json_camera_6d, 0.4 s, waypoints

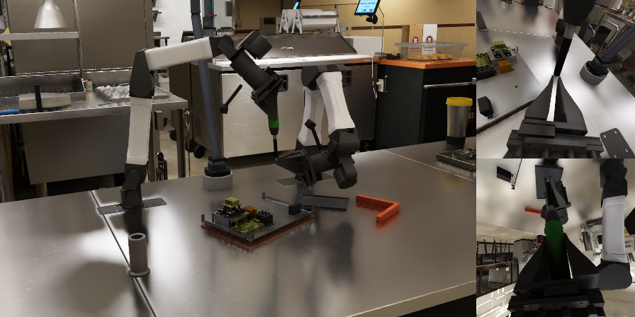R 100 -122 1508, 71 68 20, -3 -26 97, 30. L 121 7 1545, -96 28 -3, -11 -26 96, 9. Camera 1307, -2 -96 -26
{"right": {"position": [0.100, -0.122, 1.508], "rotation": [-0.708, 0.688, 0.162, -0.030, -0.259, 0.966], "gripper": 0.030}, "left": {"position": [0.121, 0.007, 1.545], "rotation": [-0.264, -0.922, -0.283, -0.109, -0.262, 0.959], "gripper": 0.009}}

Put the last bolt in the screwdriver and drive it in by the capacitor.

{"right": {"position": [0.102, -0.124, 1.504], "rotation": [-0.708, 0.685, 0.169, -0.021, -0.260, 0.965], "gripper": 0.020}, "left": {"position": [0.122, 0.011, 1.550], "rotation": [-0.283, -0.921, -0.268, -0.086, -0.254, 0.963], "gripper": 0.009}}
